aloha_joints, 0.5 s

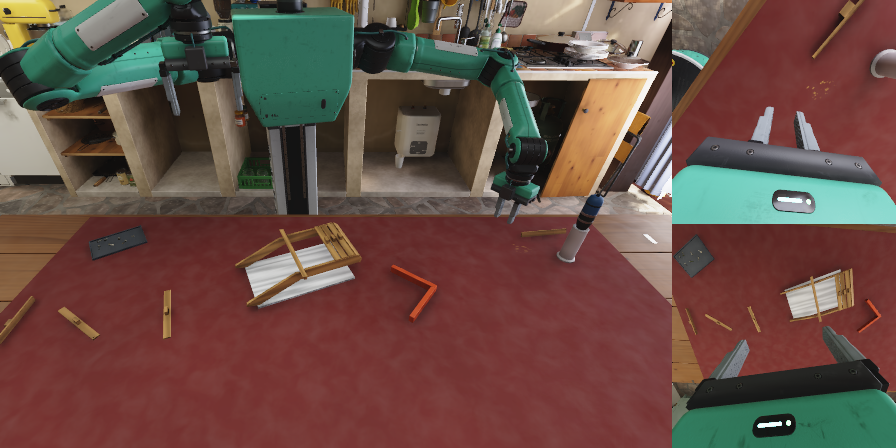R joints 93 50 -61 121 -71 116 -105, 443 -232 464, 0 0 -100, 0 100 0, 110. L joints 52 79 -73 98 -100 71 132, 490 541 94, 0 0 -100, 92 39 0, 32. Torso joints 683. Base. Camera 1194 -165 700, -77 21 -60, 25 97 1
[0.912, 1.373, -1.276, 1.705, -1.745, 1.241, 2.312, 0.29, 1.622, 0.879, -1.058, 2.108, -1.237, 2.019, -1.828, 1.00, 0.683, 0.000, 0.000, 0.000]

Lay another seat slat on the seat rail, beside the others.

[0.918, 1.394, -1.287, 1.449, -1.638, 1.203, 2.671, 0.29, 1.619, 0.881, -1.059, 2.110, -1.240, 2.017, -1.829, 1.00, 0.685, 0.000, 0.000, 0.000]
